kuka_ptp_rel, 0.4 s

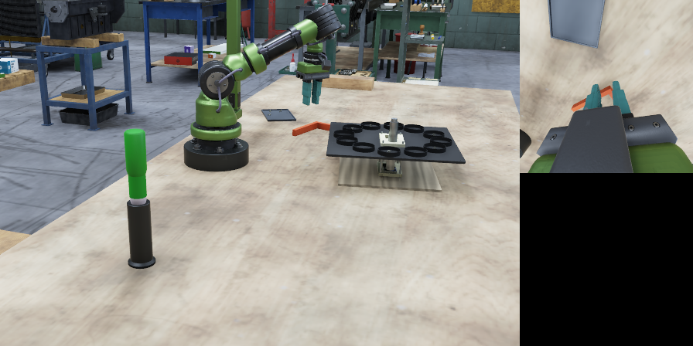R joints -26 62 76 90 -86 89 -55, 147 450 82, -4 3 -100, 66 75 -1, 24. Camera 563 -1418 504, -28 90 -33, 95 30 1

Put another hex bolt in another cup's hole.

PTP_REL {A1 -14.69, A2 4.01, A3 -2.81, A4 -7.79, A5 -1.27, A6 1.72, A7 -31.40}
